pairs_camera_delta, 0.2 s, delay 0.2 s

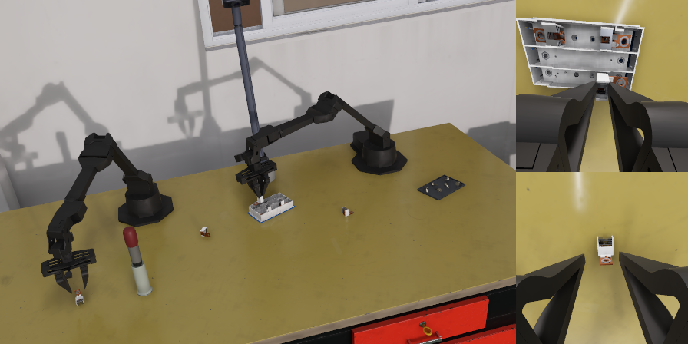R -537 341 1634, 10 86 50, -94 25 -24, 37. L 7 80 1965, 11 87 48, -82 35 -45, 11. Camera 1095, -10 -87 -49

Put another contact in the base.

R: position x=+0 y=+0 z=+0 | L: position x=+0 y=+5 z=+2 rotation rx=-0.2 ry=-0.2 rz=+0.2 grip=-10
